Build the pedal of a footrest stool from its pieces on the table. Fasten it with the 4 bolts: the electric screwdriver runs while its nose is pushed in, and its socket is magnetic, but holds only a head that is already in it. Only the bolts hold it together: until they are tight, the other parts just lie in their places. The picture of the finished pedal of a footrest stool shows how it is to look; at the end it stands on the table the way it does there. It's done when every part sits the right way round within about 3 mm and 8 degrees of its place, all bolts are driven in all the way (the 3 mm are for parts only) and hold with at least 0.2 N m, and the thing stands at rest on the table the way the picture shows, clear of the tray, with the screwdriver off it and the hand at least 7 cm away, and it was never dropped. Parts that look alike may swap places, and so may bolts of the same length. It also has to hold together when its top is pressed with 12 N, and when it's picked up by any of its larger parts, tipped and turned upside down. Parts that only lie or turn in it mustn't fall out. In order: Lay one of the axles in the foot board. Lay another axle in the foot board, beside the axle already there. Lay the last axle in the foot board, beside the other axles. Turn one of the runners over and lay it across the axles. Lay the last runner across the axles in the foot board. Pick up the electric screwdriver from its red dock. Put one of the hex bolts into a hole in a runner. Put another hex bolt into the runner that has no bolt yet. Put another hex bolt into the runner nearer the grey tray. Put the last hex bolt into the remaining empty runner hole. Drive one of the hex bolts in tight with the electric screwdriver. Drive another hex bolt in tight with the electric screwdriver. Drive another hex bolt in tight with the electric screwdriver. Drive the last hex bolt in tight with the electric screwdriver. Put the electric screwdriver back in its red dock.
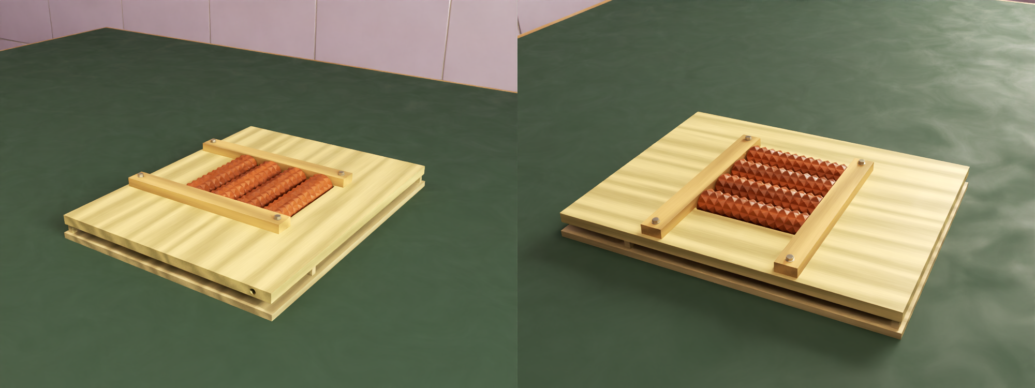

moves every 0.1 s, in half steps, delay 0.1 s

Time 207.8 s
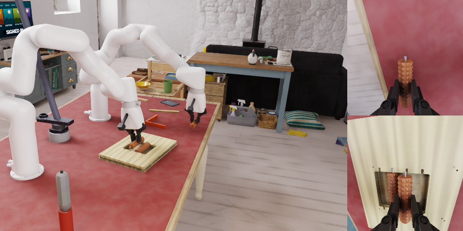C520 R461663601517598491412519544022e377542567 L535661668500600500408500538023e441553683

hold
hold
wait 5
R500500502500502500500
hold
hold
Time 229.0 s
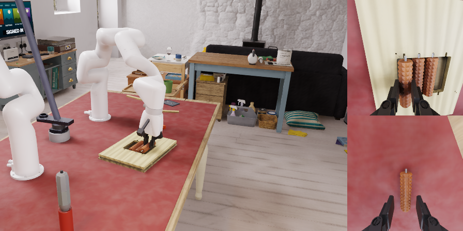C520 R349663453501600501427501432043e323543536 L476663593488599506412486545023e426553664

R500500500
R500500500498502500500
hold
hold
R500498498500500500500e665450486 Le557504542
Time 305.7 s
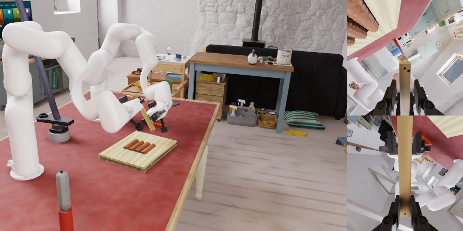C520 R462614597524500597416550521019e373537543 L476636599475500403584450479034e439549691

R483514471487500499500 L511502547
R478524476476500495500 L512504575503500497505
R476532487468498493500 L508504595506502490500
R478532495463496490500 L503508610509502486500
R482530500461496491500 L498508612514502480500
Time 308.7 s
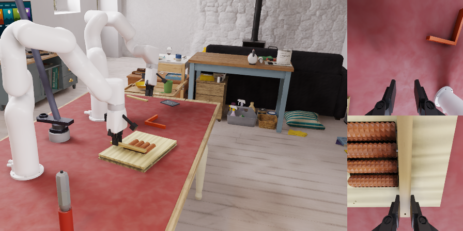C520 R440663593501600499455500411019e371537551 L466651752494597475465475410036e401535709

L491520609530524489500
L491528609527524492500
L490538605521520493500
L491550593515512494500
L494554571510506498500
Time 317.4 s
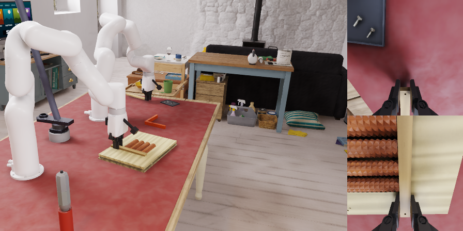C520 R440666594500600500455500411019e374538552 L462668788500600500444500417019e419540720

L500484500
hold
hold
hold
hold
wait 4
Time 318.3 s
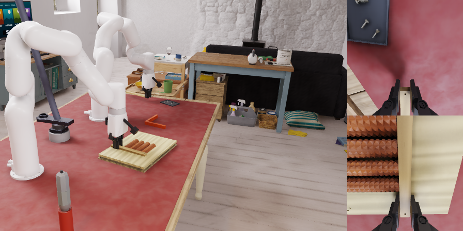C520 R440666594500600500455500411019e374538552 L462666788500600500444500417019e417540719

hold
hold
hold
hold
hold
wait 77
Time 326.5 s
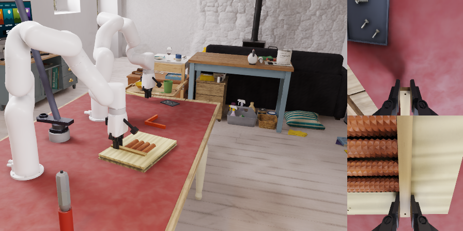C520 R440666594500600500455500411019e374538552 L462666788500600500444500417019e417540719

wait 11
R500504500500500500514
R500504500500500500509
hold
hold
R500494498 L501494498
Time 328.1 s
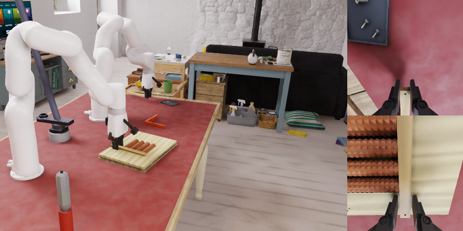C520 R440667594500600500455500411028e375538552 L462666788500600500444500417019e418540719

R500478498 L503478493
R501454494500500498530 L508460482498500500500
R502430483500504500500 L512444456492500500500
R504416464500510500500 L516438430486502501500
R506414439500516500500 L520440409476504502500
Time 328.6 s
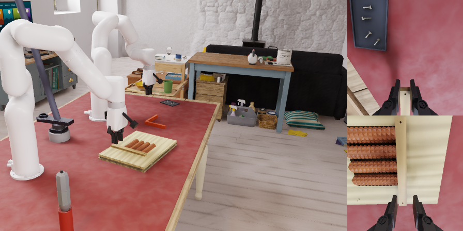C520 R441654590501600500452500412039e363535548 L464655779500600496444496417019e408536714

R503426419500522502500 L521450396468506503500
R504442404500530502500 L524456392462506503500
R505452398499534502500 L526460391459504501500
R505458392499534502500 L527464387459506501500
R503462392500534500500 L527466389461506501500
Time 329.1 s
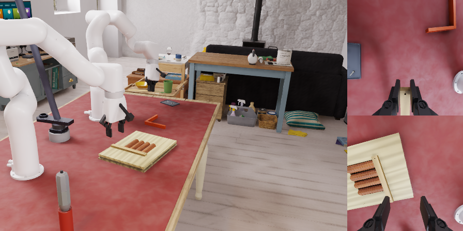C520 R442640569500600500434500425058e349535544 L469645755498595469441474424019e402535710

R500462389500536500500 L528468384459506499500
R497464392499536502500 L526470385459504499500
R497462392499534502500 L526468385459504499500
R495462390498534500500 L526468385459506499500
R494462395498534500500 L525468389461504499500
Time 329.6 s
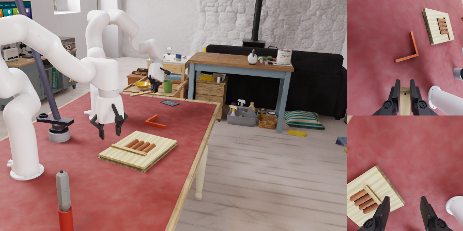C520 R441629538500600500412500452058e339537543 L477635723496577436437448442019e403535709

R491462393498534500500 L527468387461504499500
R491460391500536500500 L526468385460504497500
R487462392500536500500 L526468385458504498500
R485464395499534502500 L525468389458502498500
R485462393498534500500 L527468387460502497500
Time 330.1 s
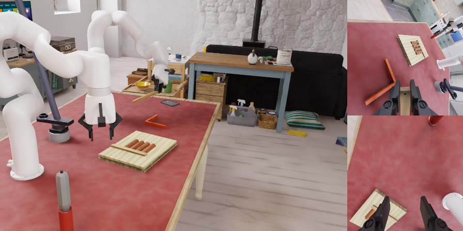C520 R438619510500600500402500482058e339537545 L483627694494551414435433465019e408536709

R483462395500534500500 L527468389462500497500
R481464395500534500500 L526470391467500498500
R479464394500534502500 L523472396473500498500
R478462396498534500500 L521476413482500500500
R475462395498534500500 L515482435
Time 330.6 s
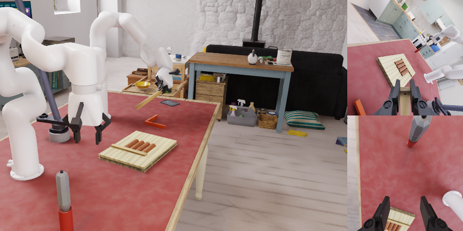C520 R433609483500600500401500513058e346536543 L489619667493528404433427484019e412537707

R474466397500532500500 L511490458496498499500
R471470396500528500500 L506494480
R471480402500522500500
R475498411500514500500
R480518435500506502500
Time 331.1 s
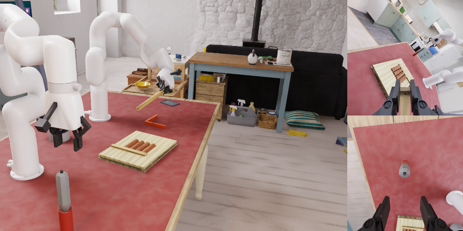C520 R426603457501600501406500535058e356535537 L490618661494526404433427484019e412536706

R489528463498502500500
R494526483
R499516496
hold
hold
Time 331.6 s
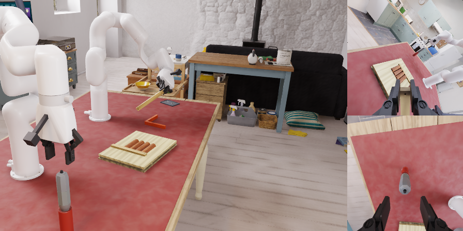C520 R424608452500600500407500536058e359535536 L491618662494526404433427484019e412536706

hold
hold
R500500500
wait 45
R500502500 L501502498
R500516500 L501508485
R500534500 L498516467502502501500
R500554500 L498524449513500503500
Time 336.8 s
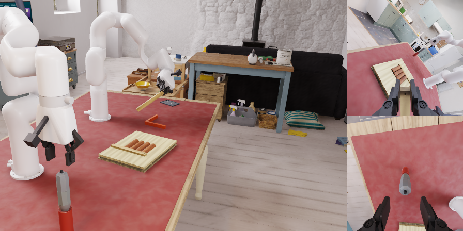C520 R424610452500600500407500535058e359535536 L491619660494526404433427485019e412537706

R500562500 L500530440524498505500
R500566500 L498530439534496504500
R500556500500500500500 L497532445538496505500
R500538500 L500526449538494503500
R498526500500500500462 L498528447538494505500
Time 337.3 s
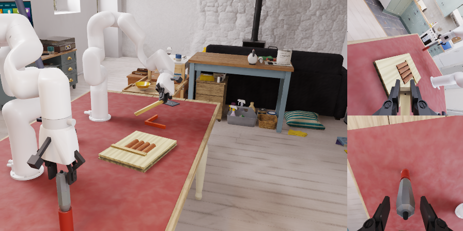C520 R424625452500600500407500536058e362536534 L491627645493548413437430467019e408536703

R500510500 L498526449538492503500
L498528449540494503500
L500526447540494503500
L500526449538492503500
L498528449538492503500
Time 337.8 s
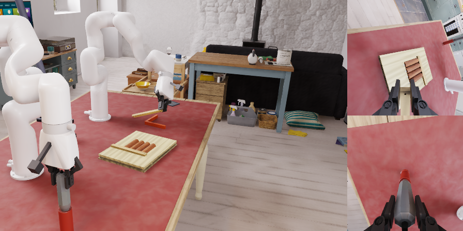C520 R424627452500600500407500536033e362536534 L490634631495576435443445440019e406536699

L498528449539492501500
L500528449539492501500
R500498498 L500528449537492501500
R500486498 L499532453537492499500
R502472500 L500532455537492499500
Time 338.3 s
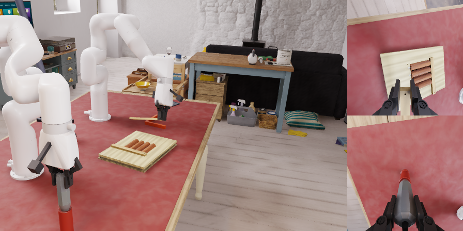C520 R424627452500600500406500535033e362536534 L490642618497593464448468421019e414538692

R501448498 L498536455537492499500
R502430500 L499538459537492499500
R500416498 L499548459535492500500
R502410500 L501554463533492498500
R502418500 L499564471522494499500
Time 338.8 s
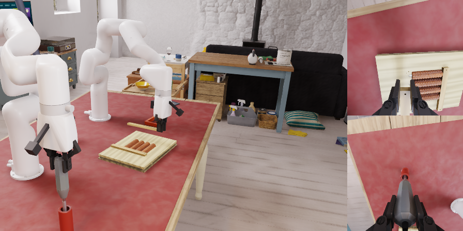C520 R424610451500600500407500535033e359535535 L490653607498600494454494411019e427545680

R502428500 L500562482512498497500
R500448500 L503550493
R500462500 L499532496
R500480502 L500516500
hold
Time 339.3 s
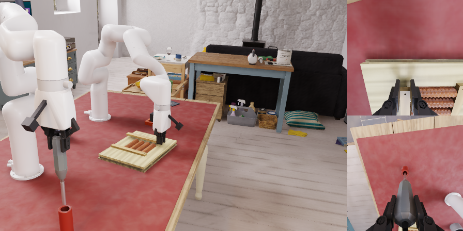C520 R424597451500600500407500535033e359535536 L490665605499600500455499411019e431550674

R502498500
hold
hold
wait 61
L497502497
L494506493
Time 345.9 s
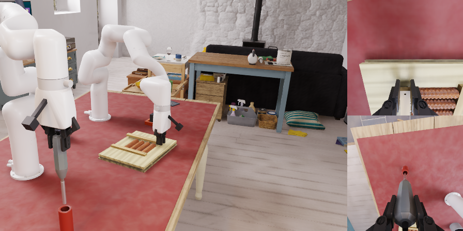C520 R424598451500600500406500535033e359535536 L490665605499600499455499411019e431550674

L494508493
L499506496
L502504500
hold
hold
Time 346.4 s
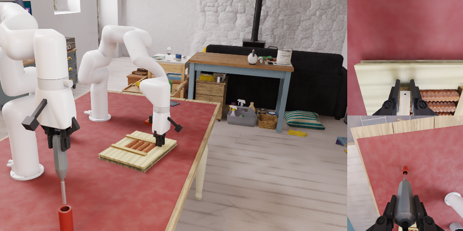C520 R424598451500600500406500535033e359535536 L489666604499600499455499411019e432550674

L500502500
L500504500
hold
L500502500
L500502500500500498500
L500504500
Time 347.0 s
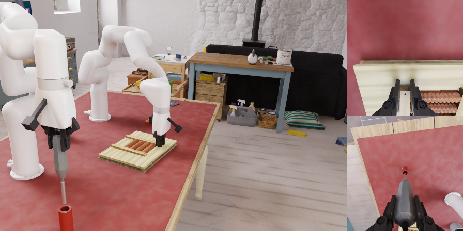C520 R424598451500600500406500535033e359535536 L489667604500600500455499411019e432551673

hold
hold
hold
hold
hold
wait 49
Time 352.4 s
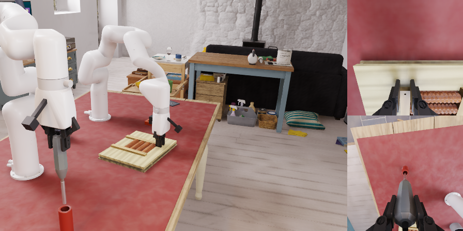C520 R424598451500600500406500535033e359535536 L489667604500600499455500411019e432551673

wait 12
L500504500500498500514
L500504500500498500509
hold
hold
L500500502
L500486502
